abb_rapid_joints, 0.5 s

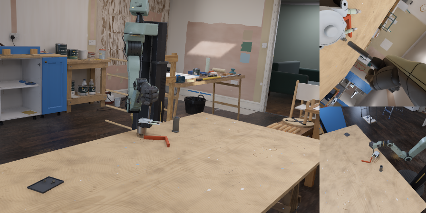R joints -51 15 117 6 -47 -95, 526 511 238, 95 30 -6, -31 95 -5, 0, tips 44 75 124, 27 47 79, 8 46 79, -13 43 72. Torso joints 505. Base. Camera 1903 1707 615, -77 -60 -22, -63 77 7
MoveAbsJ [-50.6,15.2,117.2,5.9,-47.3,-94.5], vmax, fine, tool0;
g_MoveTo 0.0;
Set_thumb [43.9,74.8,123.6];
Set_index [27.2,47.1,79.4];
Set_middle [7.6,46.4,79.1];
Set_ring [-13.1,43.2,72.3];
Set_torso [504.8];
Set_base [0.0,0.0,0.0];

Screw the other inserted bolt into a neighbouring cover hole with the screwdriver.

MoveAbsJ [-59.0,13.7,123.3,-24.3,-60.6,-80.1], vmax, fine, tool0;
Set_thumb [42.9,77.8,121.7];
Set_index [28.5,56.1,69.4];
Set_middle [6.5,55.3,71.9];
Set_ring [-13.9,51.2,65.2];
